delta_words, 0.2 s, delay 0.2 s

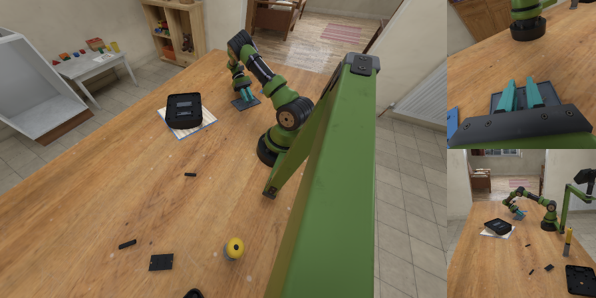R 137 496 691, 39 46 -80, -90 0 -43, 23. Camera 537, 0 81 59, 100 0 0

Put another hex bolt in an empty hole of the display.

R down 4
